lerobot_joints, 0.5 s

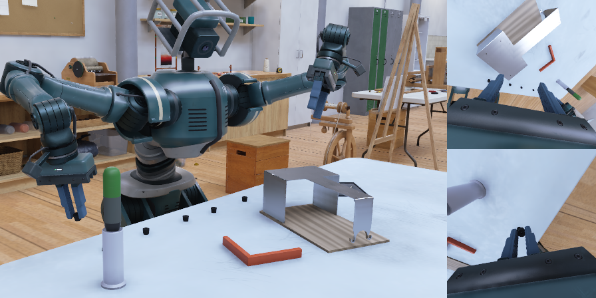R joints 43 114 -54 94 -60 84 -138, 265 -572 110, 0 23 -97, -86 -49 -12, 16. L joints 108 29 -76 88 -64 90 -97, 455 37 291, 0 -42 -91, 29 -87 41, 72. Torso joints 253. Base. Camera 1180 -1194 465, -63 75 -20, 76 65 2
{"right_j1.pos": 43.1, "right_j2.pos": 113.8, "right_j3.pos": -54.5, "right_j4.pos": 93.6, "right_j5.pos": -60.4, "right_j6.pos": 84.1, "right_j7.pos": -137.6, "right_grip.pos": 14, "left_j1.pos": 107.7, "left_j2.pos": 29.0, "left_j3.pos": -75.7, "left_j4.pos": 87.6, "left_j5.pos": -63.7, "left_j6.pos": 90.0, "left_j7.pos": -97.1, "left_grip.pos": 65, "t1.pos": 253.0, "forward.pos": 0.0, "left.pos": 0.0, "turn_left.pos": 0.0}

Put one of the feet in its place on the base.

{"right_j1.pos": 45.3, "right_j2.pos": 108.7, "right_j3.pos": -46.1, "right_j4.pos": 98.3, "right_j5.pos": -44.6, "right_j6.pos": 91.8, "right_j7.pos": -125.0, "right_grip.pos": 10, "left_j1.pos": 95.3, "left_j2.pos": 39.7, "left_j3.pos": -70.8, "left_j4.pos": 102.8, "left_j5.pos": -61.4, "left_j6.pos": 67.1, "left_j7.pos": -83.0, "left_grip.pos": 24, "t1.pos": 253.1, "forward.pos": -0.1, "left.pos": 0.1, "turn_left.pos": 0.0}
